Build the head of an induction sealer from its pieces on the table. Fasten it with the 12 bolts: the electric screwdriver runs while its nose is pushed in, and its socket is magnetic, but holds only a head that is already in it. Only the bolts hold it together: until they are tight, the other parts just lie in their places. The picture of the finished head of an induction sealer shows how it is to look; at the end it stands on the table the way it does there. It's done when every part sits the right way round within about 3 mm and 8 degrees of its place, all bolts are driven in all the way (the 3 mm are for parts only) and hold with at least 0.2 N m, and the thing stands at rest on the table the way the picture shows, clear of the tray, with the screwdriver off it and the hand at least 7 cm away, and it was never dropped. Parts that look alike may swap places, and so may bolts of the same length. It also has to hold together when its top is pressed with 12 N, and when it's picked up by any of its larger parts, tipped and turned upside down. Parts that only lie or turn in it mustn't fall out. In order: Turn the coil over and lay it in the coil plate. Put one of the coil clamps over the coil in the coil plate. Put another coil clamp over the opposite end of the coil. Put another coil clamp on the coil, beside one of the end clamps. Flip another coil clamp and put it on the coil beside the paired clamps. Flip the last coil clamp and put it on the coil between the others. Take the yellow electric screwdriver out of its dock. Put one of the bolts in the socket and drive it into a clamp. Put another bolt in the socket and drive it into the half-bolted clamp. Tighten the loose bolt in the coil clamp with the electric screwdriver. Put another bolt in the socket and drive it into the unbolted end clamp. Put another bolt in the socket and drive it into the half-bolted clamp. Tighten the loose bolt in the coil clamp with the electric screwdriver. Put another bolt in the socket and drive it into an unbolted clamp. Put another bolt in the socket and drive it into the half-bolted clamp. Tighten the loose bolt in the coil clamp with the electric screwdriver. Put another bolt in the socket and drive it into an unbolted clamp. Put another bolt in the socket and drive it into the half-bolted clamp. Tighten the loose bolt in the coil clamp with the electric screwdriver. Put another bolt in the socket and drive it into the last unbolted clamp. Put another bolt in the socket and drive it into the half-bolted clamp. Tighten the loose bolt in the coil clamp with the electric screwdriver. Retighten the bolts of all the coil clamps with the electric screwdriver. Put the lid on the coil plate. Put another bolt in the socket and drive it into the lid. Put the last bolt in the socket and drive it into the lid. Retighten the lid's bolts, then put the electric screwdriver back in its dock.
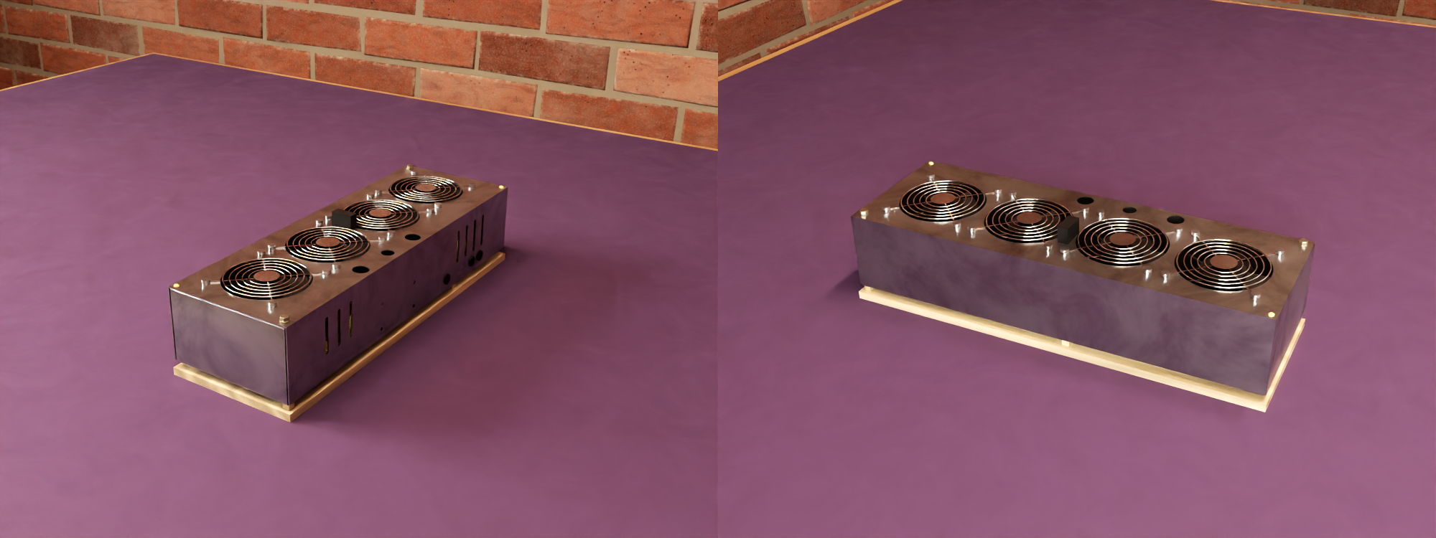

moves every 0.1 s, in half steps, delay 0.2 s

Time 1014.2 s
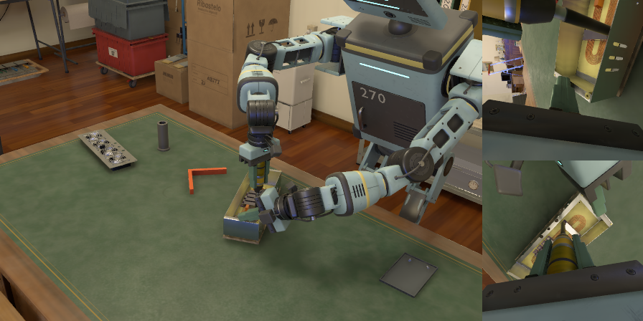C529 R514695569501600498425500434032e515629646 L501712551421549536544587479000e616673560

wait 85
R498492500500502500500 L502514500
R498476500500506500500 L502504500
R498458500500506500500 L510488497
R500444498 L525468490
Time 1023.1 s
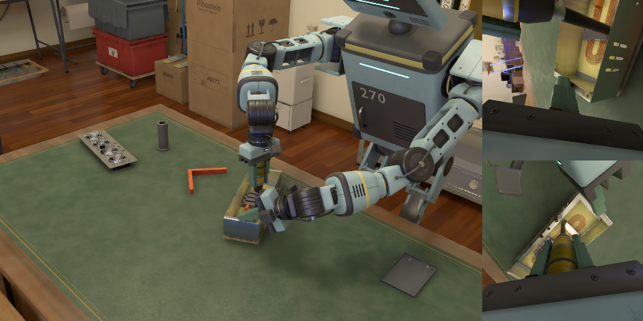C529 R514694569501600498424500435032e515629646 L501712551421549536544587479000e616673560

R502432498 L537456485
R502422500 L545460483
R500426500 L535474487
R500436500
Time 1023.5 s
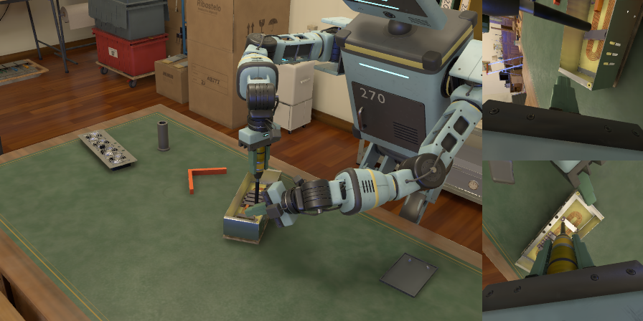C529 R514679569501600498423500437032e515621647 L509704548421550536545586478000e625676553

R500460500e508474497
R500482500 Le500498498
hold
L504508500
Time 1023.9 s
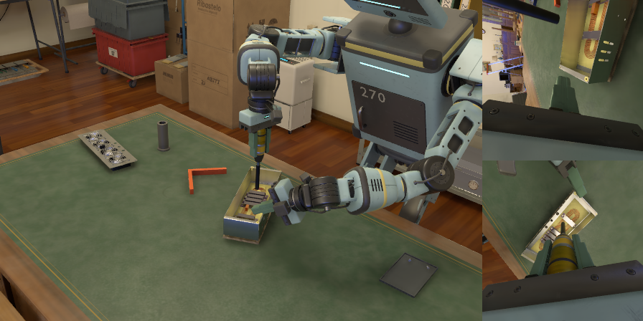C529 R514669568501600497423499437032e516615647 L510702547421550536545587478000e627675551

hold
hold
R500500500 L500502502
L500498500
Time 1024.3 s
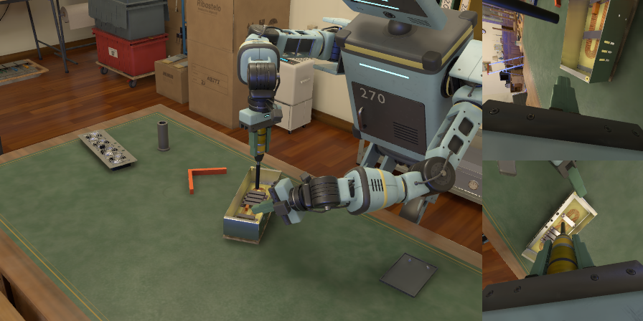C529 R514670569501600498423500437032e516616647 L511702547421550536545586478000e627676551

R500496500 Le500508496
L500498500e503516490
R500498500 Le503524486
Le503526484
